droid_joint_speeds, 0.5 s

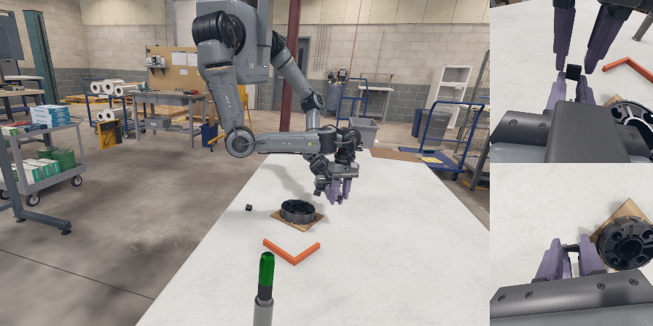R joints 11 -1 -26 88 -9 -98 -89, 459 -70 124, 5 -7 -100, -83 -56 0, 29. L joints 39 25 -108 74 29 7 53, 448 -52 94, 48 -83 -27, -87 -50 -1, 19. Torso joints 557. Base. Camera 508 -1004 549, -39 85 -34, 90 43 4

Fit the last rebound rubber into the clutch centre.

[0.00, 0.00, 0.00, 0.00, 0.00, 0.00, 0.00, 0.88, 0.00, 0.00, 0.00, 0.00, 0.00, 0.01, 0.00, 0.67, 0.000, 0.000, 0.000, 0.000]
